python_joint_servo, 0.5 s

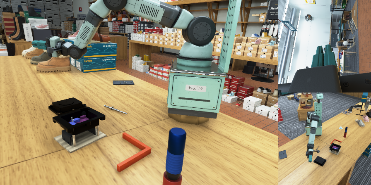R joints -11 65 -18 82 3 -60 91, 783 -21 287, 100 4 9, 9 -22 -97, 6. Camera 81 870 389, 17 -93 -32, -98 -19 4
arm.servo_j([-0.194, 1.131, -0.312, 1.423, 0.054, -1.046, 1.597])
arm.gripper.move(0.006)

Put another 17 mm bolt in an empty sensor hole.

arm.servo_j([-0.391, 1.049, -0.322, 1.528, 0.413, -0.811, 1.533])
arm.gripper.move(0.003)
